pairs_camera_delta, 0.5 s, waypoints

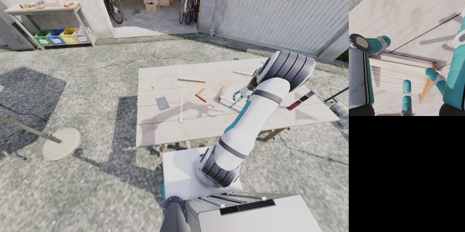R 507 -106 889, 0 53 85, -24 -82 52, 83, tips 0 -56 147, 113 -37 129, 27 37 147, -27 38 147, -113 -37 129. Base. Head -8 58. Camera 1655, 0 -53 -85

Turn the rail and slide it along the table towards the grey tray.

position x=-20 y=-86 z=+77 rotation rx=+0.4 ry=+20.3 rz=+32.5 grip=-31 thumb thumb_x=+0 thumb_y=+20 thumb_z=+0 index index_x=+0 index_y=+0 index_z=+0 middle middle_x=-8 middle_y=-11 middle_z=+0 ring ring_x=+9 ring_y=-12 ring_z=+0 little little_x=+0 little_y=+0 little_z=+0 | base forward=+0 left=+0 turn_left=+0.0 | head pan=-0.1 tilt=-0.1
